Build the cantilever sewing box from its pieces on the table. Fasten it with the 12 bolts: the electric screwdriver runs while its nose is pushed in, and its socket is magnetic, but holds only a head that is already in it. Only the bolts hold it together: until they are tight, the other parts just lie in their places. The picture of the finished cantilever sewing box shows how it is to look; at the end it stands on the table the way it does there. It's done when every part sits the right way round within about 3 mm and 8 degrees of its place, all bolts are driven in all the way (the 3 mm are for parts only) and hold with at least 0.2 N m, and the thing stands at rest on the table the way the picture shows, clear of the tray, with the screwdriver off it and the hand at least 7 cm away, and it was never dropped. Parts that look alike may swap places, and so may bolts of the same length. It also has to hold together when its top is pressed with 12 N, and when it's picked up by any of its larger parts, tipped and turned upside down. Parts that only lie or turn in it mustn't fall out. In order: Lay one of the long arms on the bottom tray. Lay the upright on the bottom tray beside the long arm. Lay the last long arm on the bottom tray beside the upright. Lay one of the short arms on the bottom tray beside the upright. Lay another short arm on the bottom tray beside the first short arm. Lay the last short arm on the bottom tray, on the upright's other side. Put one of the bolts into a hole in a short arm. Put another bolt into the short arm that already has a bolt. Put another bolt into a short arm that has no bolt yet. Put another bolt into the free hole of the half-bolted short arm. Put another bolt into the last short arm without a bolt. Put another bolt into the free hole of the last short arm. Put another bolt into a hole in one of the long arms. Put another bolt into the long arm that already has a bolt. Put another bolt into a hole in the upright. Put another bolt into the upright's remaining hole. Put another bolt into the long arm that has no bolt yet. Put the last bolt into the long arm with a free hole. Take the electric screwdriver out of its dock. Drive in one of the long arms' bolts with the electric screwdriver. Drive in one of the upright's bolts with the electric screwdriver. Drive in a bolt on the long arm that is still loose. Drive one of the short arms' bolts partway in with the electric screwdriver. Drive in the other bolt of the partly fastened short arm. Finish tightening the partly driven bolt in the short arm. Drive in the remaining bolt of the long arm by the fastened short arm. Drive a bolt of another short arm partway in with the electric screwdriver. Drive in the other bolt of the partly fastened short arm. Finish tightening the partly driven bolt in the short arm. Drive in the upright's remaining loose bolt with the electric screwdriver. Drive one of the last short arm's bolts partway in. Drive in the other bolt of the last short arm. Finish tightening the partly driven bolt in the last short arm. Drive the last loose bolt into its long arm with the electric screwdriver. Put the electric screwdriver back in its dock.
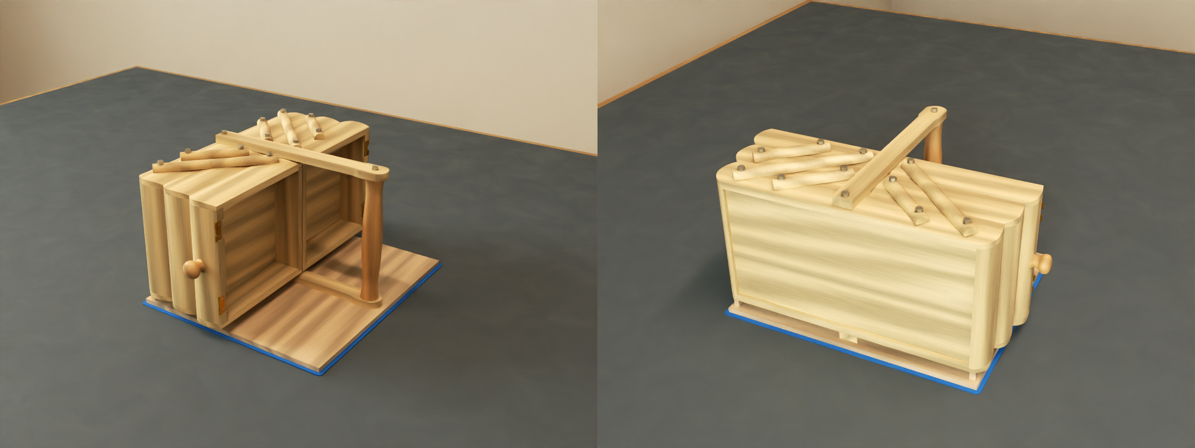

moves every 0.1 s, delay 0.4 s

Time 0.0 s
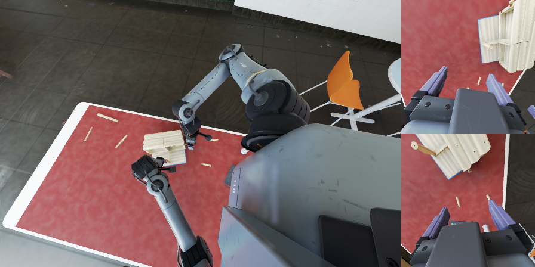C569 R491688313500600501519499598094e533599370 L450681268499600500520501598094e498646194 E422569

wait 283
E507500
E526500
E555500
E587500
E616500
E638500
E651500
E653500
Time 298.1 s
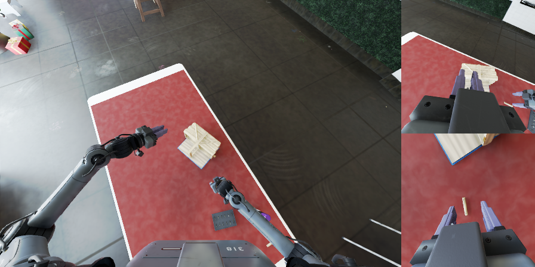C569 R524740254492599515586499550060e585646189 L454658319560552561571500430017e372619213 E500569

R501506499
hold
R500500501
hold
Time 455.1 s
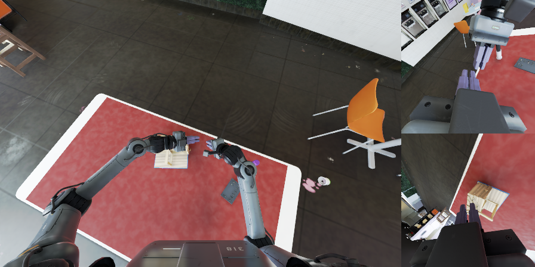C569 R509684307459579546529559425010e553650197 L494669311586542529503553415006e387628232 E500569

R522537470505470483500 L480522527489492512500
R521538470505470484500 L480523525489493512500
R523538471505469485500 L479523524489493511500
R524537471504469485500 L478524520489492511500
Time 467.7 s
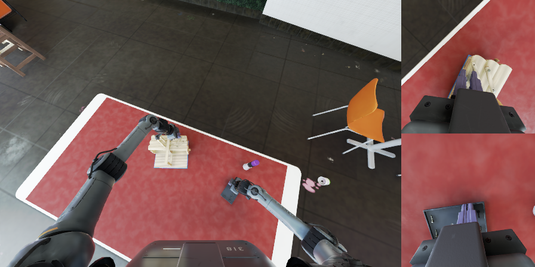C569 R554761255483598514558498582002e603640204 L459723332531594510529501404013e415624263 E500569

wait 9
R500501500
R500495500500501501500 L500496499501500500500
R499487501499503502500 L501490499501501499500
R495476504498509504500 L504483497503502497500
R491468511496515506500 L508477495505503495500
R485464516494521509500 L510472490507505492500
R480463522494525512500 L514467488510507490500
R476462525493527513500 L517466485511508489500
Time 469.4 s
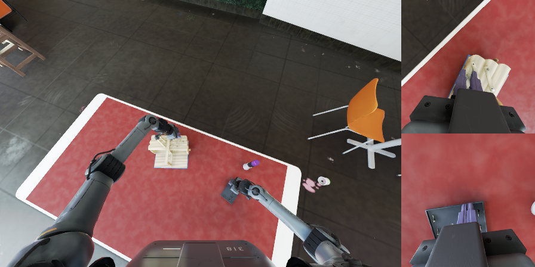C569 R553758255482597514560500580002e605639203 L459721332532594511528501404013e413624262 E500569

R475461527493528513500 L520467482511509488500
R475462529493528512500 L522467482512509487500
R474464528493528513500 L522468481512508487500
R474464527493528513500 L521468481512508488500
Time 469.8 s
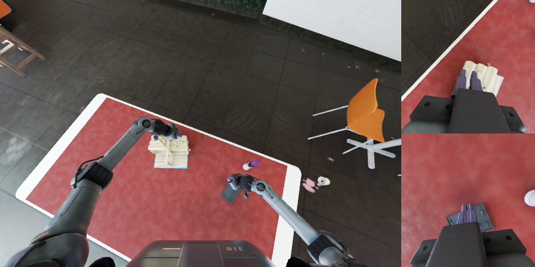C569 R547743261473595513580514559002e606638199 L464709329542589518522510403013e401626253 E500569

R475463525493528512500 L520467483512509488500
R475462525493528512500 L519467483512509488500
R475462526493528513500e475509501 L518468483512508488500
R475462527493528513500 L519470481511508488500
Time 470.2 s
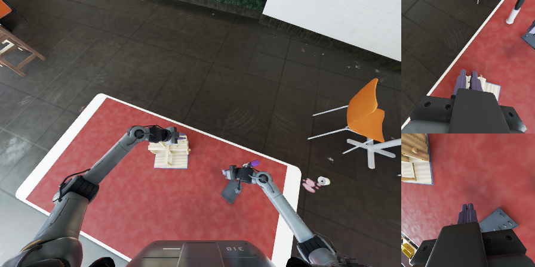C569 R535726273462591517592535518002e598642198 L473694321560576527512524404013e391627241 E500569

R476462529493528512500 L520470481511508488500
R476463529494528512500 L519472483511507489500
R477464527494528512500 L518476486509507490500
R477463526493528512500 L516484491507505492500
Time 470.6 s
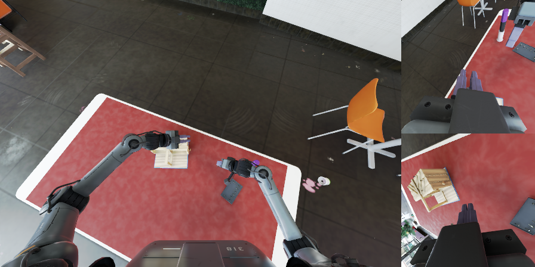C569 R523709284454585525582551475002e587646197 L482680313575559531505540409013e386627232 E500569

R477462527493527512500 L514492497505503495500
R479465525494526512500 L511500500
R482470522495523510500 L509504503500501499500
R487478516496517507500 L506505503
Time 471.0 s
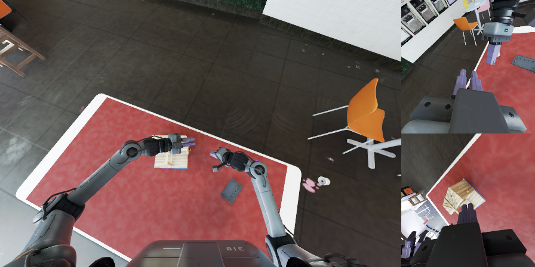C569 R513692297452580536553559440002e572650198 L491667306586542529503554416013e384627227 E500569

R492485512498511505500 L504503503
R496493506499506502500
hold
R501500500501500500500
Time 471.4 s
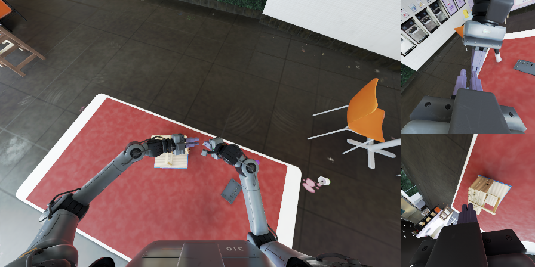C569 R503677308455576546515558420002e556650200 L496666305589536528503557418013e386629228 E500569

hold
hold
hold
hold
